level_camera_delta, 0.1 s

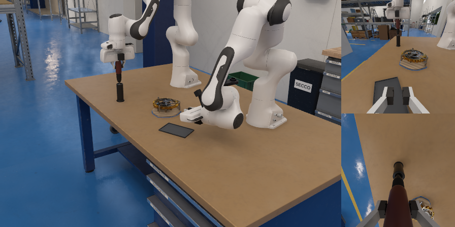R -290 500 1799, 0 100 0, 83 0 56, 35. L 97 595 1397, -69 14 71, 72 0 69, 14. Camera 713, 1 40 92, 100 -2 0

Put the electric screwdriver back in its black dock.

R501512500500500500490 L500500500500500500500
